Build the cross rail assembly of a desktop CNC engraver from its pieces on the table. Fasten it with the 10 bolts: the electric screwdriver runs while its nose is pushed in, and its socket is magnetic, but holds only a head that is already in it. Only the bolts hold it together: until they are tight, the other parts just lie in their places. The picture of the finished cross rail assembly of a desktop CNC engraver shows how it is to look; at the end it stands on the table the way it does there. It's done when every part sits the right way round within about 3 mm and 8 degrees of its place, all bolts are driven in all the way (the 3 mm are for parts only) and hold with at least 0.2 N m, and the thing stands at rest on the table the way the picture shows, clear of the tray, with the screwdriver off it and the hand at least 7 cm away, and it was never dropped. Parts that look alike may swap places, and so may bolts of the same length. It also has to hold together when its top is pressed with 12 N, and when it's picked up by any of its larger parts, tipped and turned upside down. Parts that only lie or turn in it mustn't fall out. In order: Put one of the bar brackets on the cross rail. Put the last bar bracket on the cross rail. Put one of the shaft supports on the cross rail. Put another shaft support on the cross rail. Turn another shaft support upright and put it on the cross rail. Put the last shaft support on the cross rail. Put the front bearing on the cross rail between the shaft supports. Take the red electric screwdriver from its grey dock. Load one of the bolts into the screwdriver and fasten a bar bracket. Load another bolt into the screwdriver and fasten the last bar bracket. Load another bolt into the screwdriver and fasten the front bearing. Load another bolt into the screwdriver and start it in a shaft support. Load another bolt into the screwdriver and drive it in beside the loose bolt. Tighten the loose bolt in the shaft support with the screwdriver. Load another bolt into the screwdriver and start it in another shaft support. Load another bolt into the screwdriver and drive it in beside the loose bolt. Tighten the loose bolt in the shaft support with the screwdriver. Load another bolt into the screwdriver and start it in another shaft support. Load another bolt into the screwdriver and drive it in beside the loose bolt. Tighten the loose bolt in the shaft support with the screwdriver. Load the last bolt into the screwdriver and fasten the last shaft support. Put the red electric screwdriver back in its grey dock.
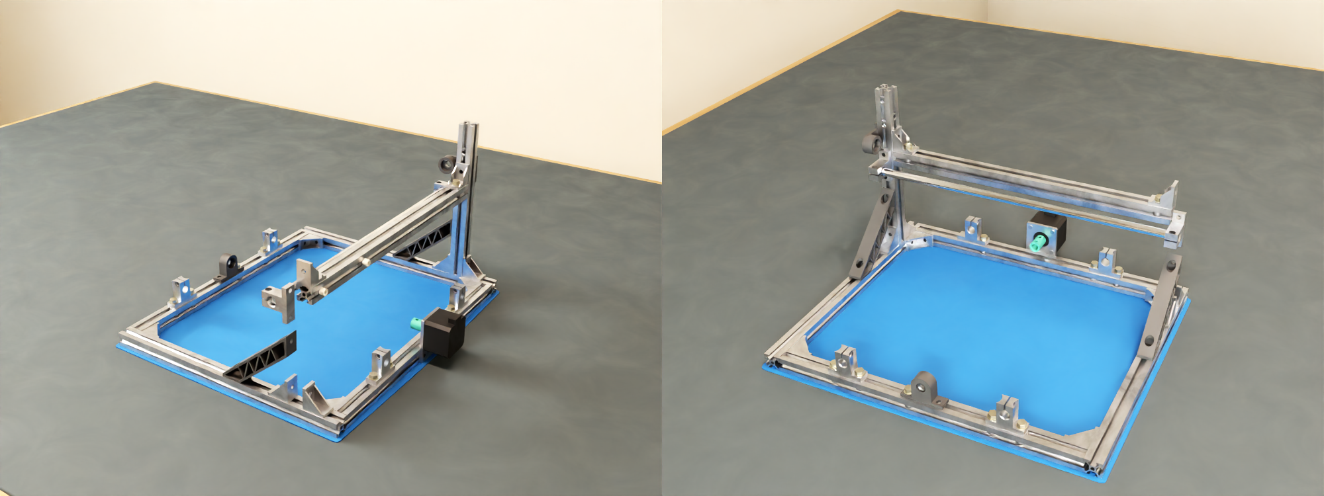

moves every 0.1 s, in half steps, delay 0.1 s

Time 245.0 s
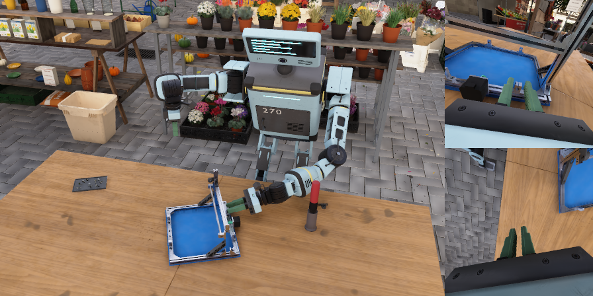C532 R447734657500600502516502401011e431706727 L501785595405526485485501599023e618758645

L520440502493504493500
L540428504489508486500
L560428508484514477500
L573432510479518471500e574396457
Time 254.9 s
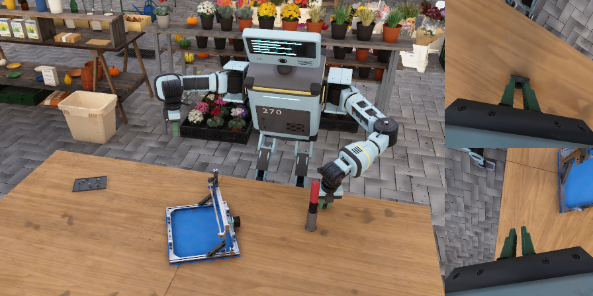C532 R447734657500600502516502401011e431706727 L603794607500597525600500502017e664722636

L504460511476500499500
L507474516451500499500
L507484518437502498500
L505488517431502499500
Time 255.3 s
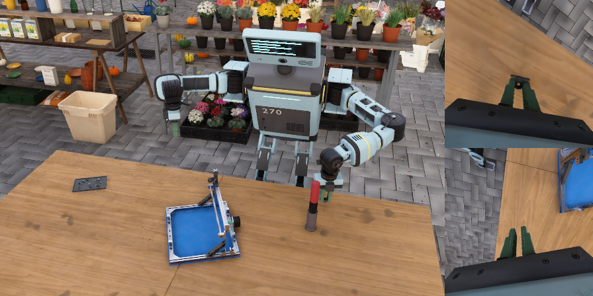C532 R447734657500600502516502401011e431706727 L605788610501600495600499501017e674717641

L503490517431500501500
L505494517433500501500e522508514
L507496516433500499500e504512503
L505494515431500499500
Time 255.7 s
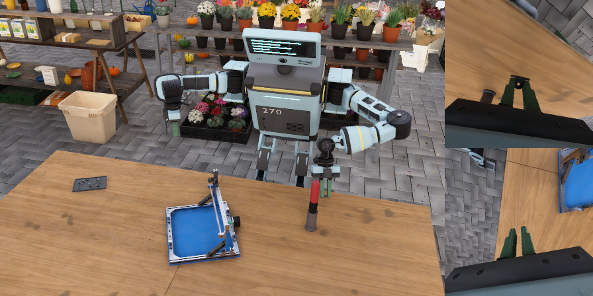C532 R447734657500600502516502401011e431706727 L606786614501585447600499501017e679719644

L503494515431500501500e477544491
L503494517431500501500
L504498519433500499500
L506504522435500499500e465582501
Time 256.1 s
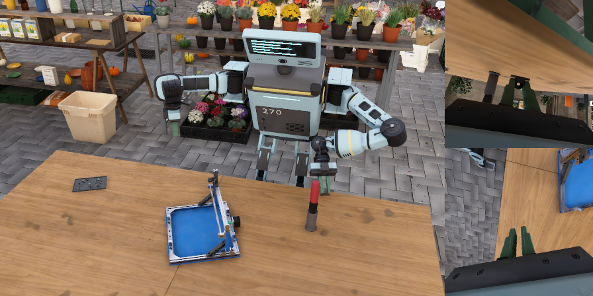C532 R447734657500600502516502401011e431706727 L606785619501544410600500502017e673730642

L506512520445500499500e478586516
L505526515469500500500e495570524
L505528507e506544522
L502516502
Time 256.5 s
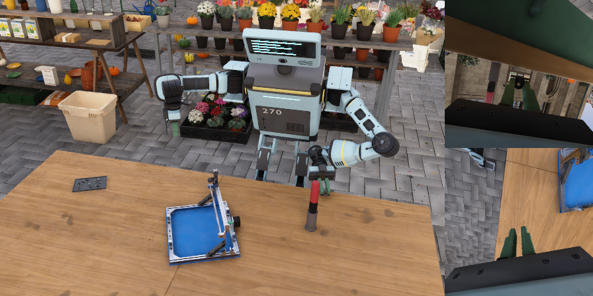C532 R447734657500600502516502401011e431706727 L607789622501526403600501502017e671745646

hold
hold
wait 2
L502502500498500500500
hold
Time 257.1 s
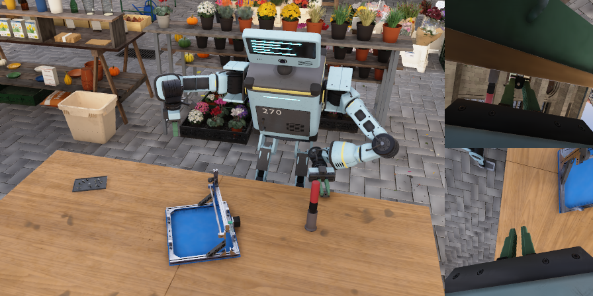C532 R447734657500600502516502401011e431706727 L607790622501525403600501502017e671745646

L500502500
L500504500e505508507
L500508500
L500510500e507514514
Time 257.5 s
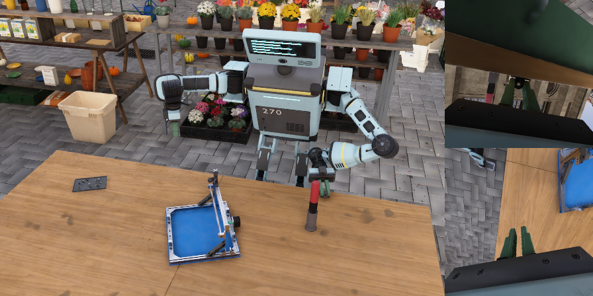C532 R447734657500600502516502401011e431706727 L608791622502525403600501502017e672746647

L500510502
L500512502e508516512
L500512500
R500500500 L500500500
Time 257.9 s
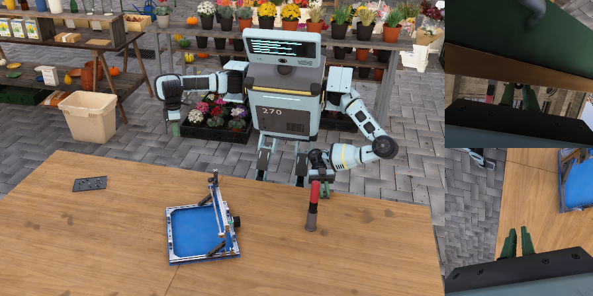C532 R447734657500600502516502401011e431706727 L607793622502524403600501502017e673750649

hold
hold
hold
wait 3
L500500500500500500516
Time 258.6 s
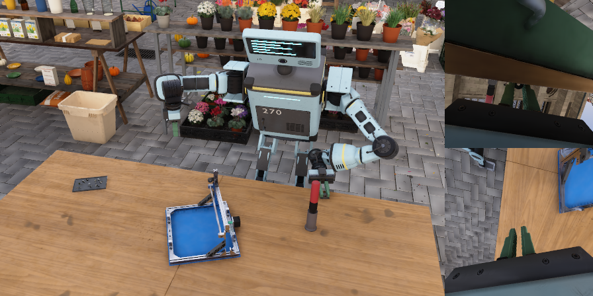C532 R447734657500600502516502401011e431706727 L607793622501525403600501502017e673749649

hold
hold
hold
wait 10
L500496500
